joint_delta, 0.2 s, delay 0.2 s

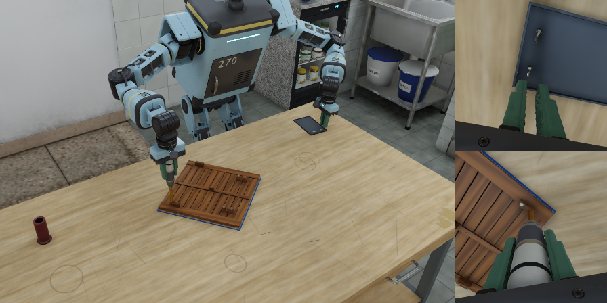R joints 80 71 -62 81 -99 88 7, 480 -543 167, 1 1 -100, 2 -100 -1, 31. L joints 56 66 -65 117 -119 78 -48, 364 336 31, 0 0 -100, -99 12 0, 12. Torso joints 461. Base. Camera 1628 -1096 1143, -67 47 -57, 56 83 3

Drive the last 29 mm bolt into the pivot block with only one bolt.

R497498497497498498500470 L501499500500500501500500 B500500500
